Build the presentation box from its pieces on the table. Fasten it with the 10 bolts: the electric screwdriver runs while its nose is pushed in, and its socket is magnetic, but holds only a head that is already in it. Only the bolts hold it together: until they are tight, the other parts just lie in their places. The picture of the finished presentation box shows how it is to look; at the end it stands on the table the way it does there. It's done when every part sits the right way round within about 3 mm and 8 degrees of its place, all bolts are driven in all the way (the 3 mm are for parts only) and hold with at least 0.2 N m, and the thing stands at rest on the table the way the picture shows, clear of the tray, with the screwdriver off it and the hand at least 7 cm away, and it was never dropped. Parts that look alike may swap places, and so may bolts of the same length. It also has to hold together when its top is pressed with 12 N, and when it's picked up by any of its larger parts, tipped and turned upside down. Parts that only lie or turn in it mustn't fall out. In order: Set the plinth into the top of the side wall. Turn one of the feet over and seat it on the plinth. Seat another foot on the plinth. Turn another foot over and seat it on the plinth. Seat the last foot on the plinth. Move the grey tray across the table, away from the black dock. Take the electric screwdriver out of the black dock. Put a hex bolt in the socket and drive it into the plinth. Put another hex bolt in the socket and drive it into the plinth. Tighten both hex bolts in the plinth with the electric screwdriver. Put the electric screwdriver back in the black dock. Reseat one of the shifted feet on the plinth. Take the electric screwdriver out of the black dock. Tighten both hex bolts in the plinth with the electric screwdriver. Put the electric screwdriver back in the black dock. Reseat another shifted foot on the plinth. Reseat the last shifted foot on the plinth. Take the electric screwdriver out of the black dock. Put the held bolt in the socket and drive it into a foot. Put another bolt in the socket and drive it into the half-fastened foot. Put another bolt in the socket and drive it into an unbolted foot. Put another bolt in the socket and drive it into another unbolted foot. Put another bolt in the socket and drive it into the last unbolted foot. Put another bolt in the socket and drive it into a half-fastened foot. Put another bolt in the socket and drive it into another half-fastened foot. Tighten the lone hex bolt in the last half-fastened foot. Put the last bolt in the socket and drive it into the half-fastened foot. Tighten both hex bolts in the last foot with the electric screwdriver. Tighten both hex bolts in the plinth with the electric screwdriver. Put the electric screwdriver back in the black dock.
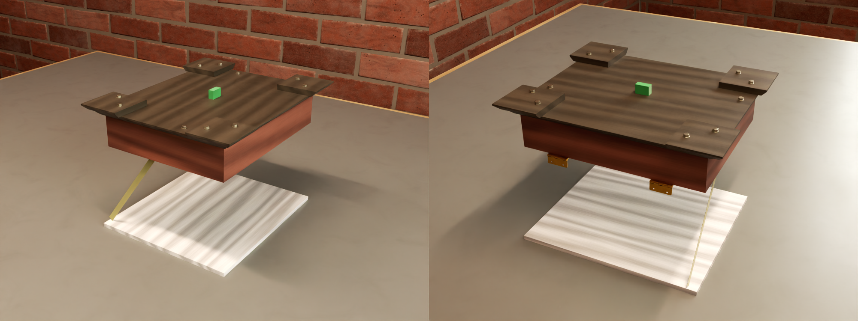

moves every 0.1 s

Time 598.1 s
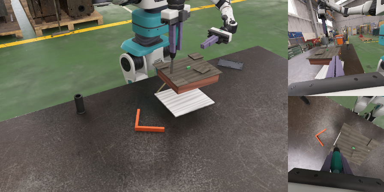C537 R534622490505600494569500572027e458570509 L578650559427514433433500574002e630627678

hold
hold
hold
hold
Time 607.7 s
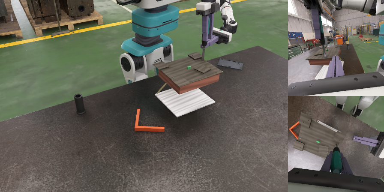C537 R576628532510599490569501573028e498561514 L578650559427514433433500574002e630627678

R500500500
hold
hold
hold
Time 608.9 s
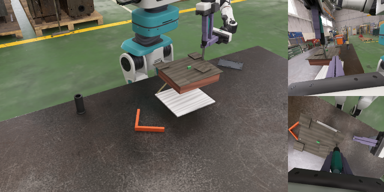C537 R576628532510599491569500572027e498561514 L578650559427514433433500574002e630627678

R500504499
R500507499
R500507499
hold
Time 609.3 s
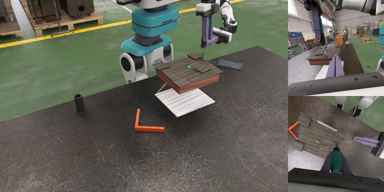C537 R576629532510599490568500573027e498562514 L578650559427514433433500574002e630627678

R501503500
R500501500
R500499501
R500497502
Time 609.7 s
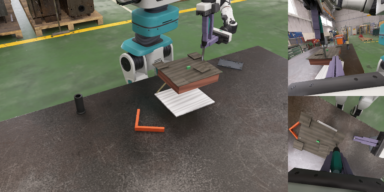C537 R576628532509599490569501573028e498561514 L578650559427514433433500574002e630627678

R500499501
hold
hold
hold
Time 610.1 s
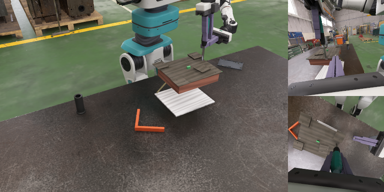C537 R576628532510599490569500572027e498561514 L578650559427514433433500574002e630627678

R500499500
hold
hold
hold
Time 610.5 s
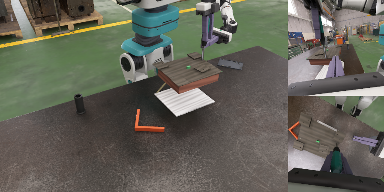C537 R576628532510599491569500572027e498561514 L578650559427514433433500574002e630627678

hold
hold
hold
hold
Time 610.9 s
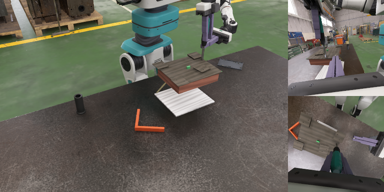C537 R576628532510599491569500572027e498561514 L578650559427514433433500574002e630627678

hold
R500501500
R500505500
R500508500
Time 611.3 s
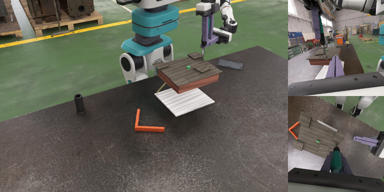C537 R576628532510599490569500572027e498562514 L578650559427514433433500574002e630626678

hold
hold
R500505500
hold
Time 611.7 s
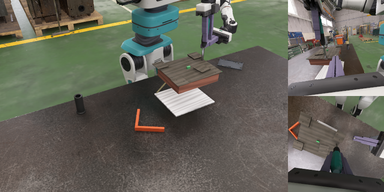C537 R576629532510599490569501572027e498562514 L578650559427514433433500574002e630627678

R500503499
R500501499
R499499499
R499499500
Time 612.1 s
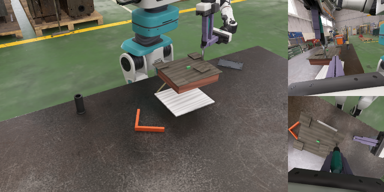C537 R576628532510599491569500572027e498562514 L578650559427514433433500574002e630627678

R500500500
hold
hold
hold
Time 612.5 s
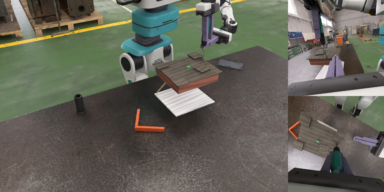C537 R576628532510599491569500572027e498562514 L578650559427514433433500574002e630627678

hold
hold
hold
hold
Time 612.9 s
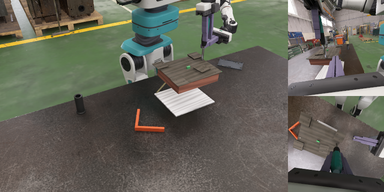C537 R576628532510599491569500572027e498562514 L578650559427514433433500574002e630627678

hold
R500500500
hold
hold
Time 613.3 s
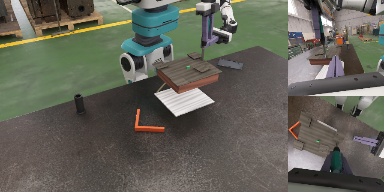C537 R576628532510599491569500572027e498562514 L578650559427514433433500574002e630627678

hold
R500503499
R499506499
R499507499
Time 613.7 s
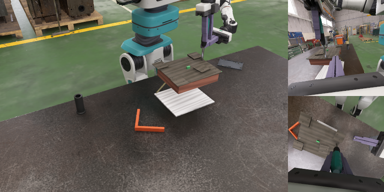C537 R576629532510599491569500572027e498562514 L578650559427514433433500574002e630626678

R500506499
hold
hold
R501505500
